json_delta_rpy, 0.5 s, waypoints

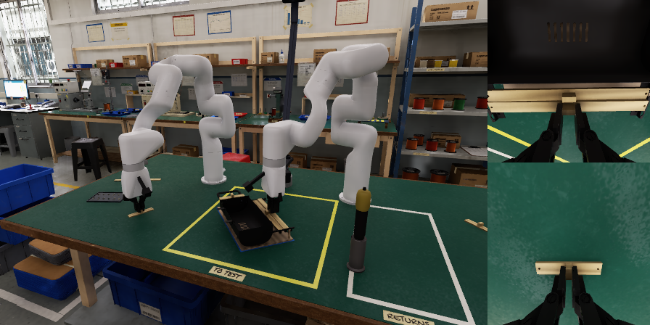R 469 -438 31, -1 0 -100, 89 -45 -1, 8. L 374 72 76, -2 -1 -100, -76 -65 3, 17. Camera 1280 342 530, -88 -37 -30, -38 92 -2

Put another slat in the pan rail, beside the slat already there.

{"right": {"position": {"x": -0.2, "y": -0.2, "z": 0.2}, "rotation": {"roll": 0.0, "pitch": -0.6, "yaw": 0.0}, "grip": 0.00}, "left": {"position": {"x": 0.5, "y": -1.2, "z": -3.7}, "rotation": {"roll": 0.9, "pitch": -0.8, "yaw": 0.0}, "grip": 0.00}}
